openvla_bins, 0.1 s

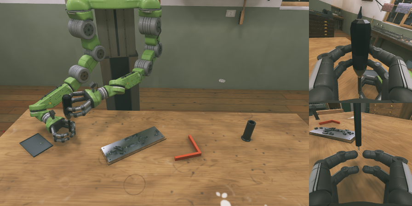R -419 165 960, 81 51 -28, -54 46 -70, 8, tips 18 -12 131, 18 12 131, -18 12 131, -18 -11 131. L -376 21 840, -74 40 -54, -66 -60 45, 26, tips 18 21 146, 18 -22 146, -18 -22 145, -18 21 145. Base. Camera 717, 1 -84 -55

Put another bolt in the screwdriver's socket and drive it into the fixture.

128 129 129 128 128 128 15 128 128 128 128 128 128 128 128 128 128 128 128 128 128 128 128 128 128 24 128 128 128 128 128 128 128 128 128 128 128 128 128 128 128
